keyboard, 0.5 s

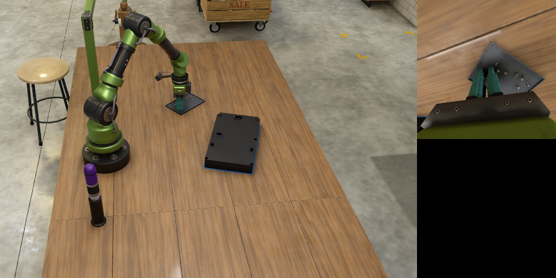R -87 1127 1686, 0 100 0, 0 0 100, 11. Camera 1902, 2 61 79, 100 -3 0

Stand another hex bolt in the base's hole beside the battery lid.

> r1 x11
